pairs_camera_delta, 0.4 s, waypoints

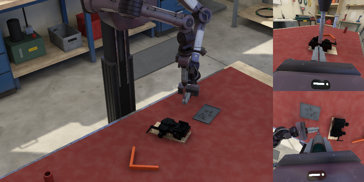R 239 -76 1889, 5 83 56, -31 54 -78, 34. L 251 55 1987, -31 66 -68, -95 -14 29, 3. Base. Camera 1263, -5 -83 -56

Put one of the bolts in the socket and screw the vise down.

R: position x=+2 y=+7 z=+4 grip=-34 | L: position x=+0 y=+0 z=+0 rotation rx=+0.1 ry=+0.0 rz=+0.0 grip=-3 | base forward=+0 left=+0 turn_left=+0.0
